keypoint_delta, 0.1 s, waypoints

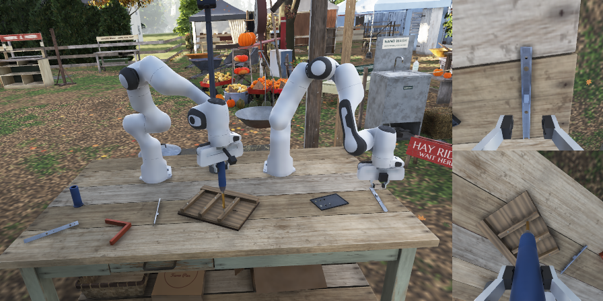R -48 542 1139, 1 100 0, -86 0 -51, 32. L 684 736 1273, 0 100 0, 99 0 -12, 36. Camera 798, -2 38 93, 100 5 0

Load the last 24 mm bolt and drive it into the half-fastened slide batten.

R500501500473499484527499516 L501500499498500502498499501
